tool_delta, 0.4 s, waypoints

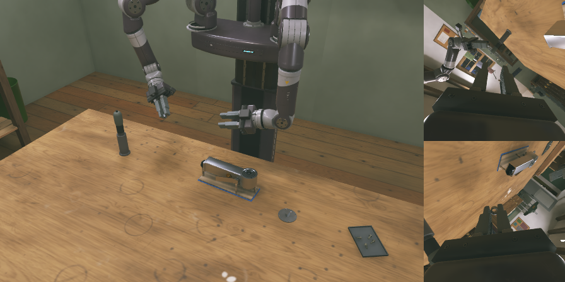R -200 678 1194, 28 53 -80, 82 -57 -9, 16. L 34 641 1072, -91 24 33, -18 51 -84, 29. Base. Camera 861, -1 56 83, 100 1 0

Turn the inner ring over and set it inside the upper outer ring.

R503568529450512510484 L493476536528491481500 B500500500
